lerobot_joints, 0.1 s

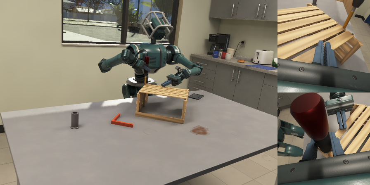R joints 48 69 -23 88 -45 98 -65, 418 -322 268, -2 87 -49, 100 3 0, 29. L joints 75 6 -81 73 -59 35 -52, 488 -217 168, -3 -94 -35, -100 3 -1, 4. Torso joints 295. Base. Camera 1801 -1319 589, -79 54 -28, 54 84 8
{"right_j1.pos": 48.0, "right_j2.pos": 69.3, "right_j3.pos": -22.9, "right_j4.pos": 88.0, "right_j5.pos": -44.7, "right_j6.pos": 98.1, "right_j7.pos": -65.1, "right_grip.pos": 27, "left_j1.pos": 75.3, "left_j2.pos": 6.1, "left_j3.pos": -81.2, "left_j4.pos": 72.9, "left_j5.pos": -59.1, "left_j6.pos": 34.5, "left_j7.pos": -51.7, "left_grip.pos": 4, "t1.pos": 294.8, "forward.pos": 0.0, "left.pos": 0.0, "turn_left.pos": 0.0}

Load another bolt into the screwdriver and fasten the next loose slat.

{"right_j1.pos": 50.0, "right_j2.pos": 68.5, "right_j3.pos": -23.0, "right_j4.pos": 87.1, "right_j5.pos": -44.4, "right_j6.pos": 99.5, "right_j7.pos": -63.8, "right_grip.pos": 0, "left_j1.pos": 75.3, "left_j2.pos": 6.0, "left_j3.pos": -81.5, "left_j4.pos": 72.5, "left_j5.pos": -59.3, "left_j6.pos": 34.8, "left_j7.pos": -51.6, "left_grip.pos": 7, "t1.pos": 294.9, "forward.pos": -0.1, "left.pos": -0.1, "turn_left.pos": 0.0}
